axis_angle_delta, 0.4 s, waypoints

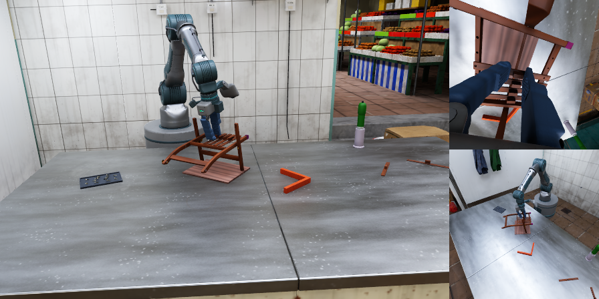R 561 213 143, -17 13 -98, -81 55 21, 26. Base. Camera 1906 202 534, -95 3 -32, 4 100 -3

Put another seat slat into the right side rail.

position: -0.1 0.1 2.4; rotation: 0.67 0.74 0.07 0.2; gripper: 2.6
